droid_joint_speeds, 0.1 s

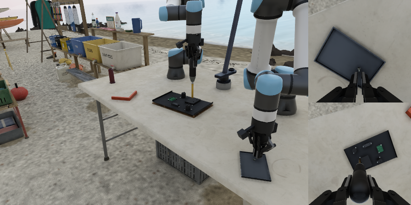R joints 44 13 86 99 91 59, 389 76 276, 1 -1 -100, -26 -97 0, 36. L joints -32 17 121 137 90 128, 544 562 40, 0 -1 -100, -35 -94 1, 8. Camera 1263 898 590, -54 -73 -41, -79 61 -6

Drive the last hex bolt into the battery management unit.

[0.00, 0.00, 0.00, 0.00, 0.00, 0.00, 0.76, 0.02, 0.05, 0.02, 0.09, 0.04, 0.04, 0.89]
